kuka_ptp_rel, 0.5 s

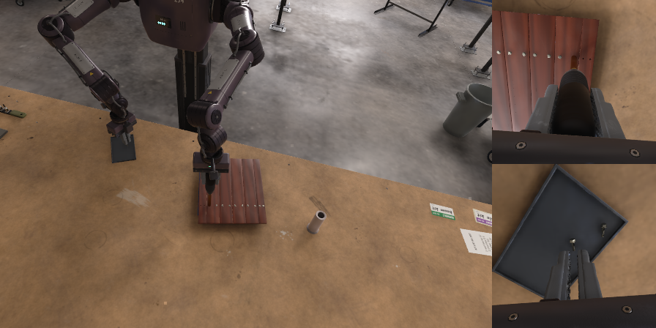R joints 66 33 -95 92 -72 -20 76, 431 -119 39, 0 1 -100, -94 33 0, 7. L joints 96 24 -118 43 -76 23 125, 639 309 199, -1 1 -100, 26 -96 -1, 33. Torso joints 775. Base. Camera 1228 452 1038, -64 -4 -77, -21 97 12

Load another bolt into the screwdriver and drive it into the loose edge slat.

R: PTP_REL {A1 -1.68, A2 -1.27, A3 -1.64, A4 -3.13, A5 3.10, A6 -0.74, A7 -4.98}
R: GRIP(8.6)
L: PTP_REL {A1 4.38, A2 1.03, A3 -1.13, A4 2.79, A5 -2.43, A6 1.52, A7 0.37}
L: GRIP(0.5)
SET_torso({t1 1.8})
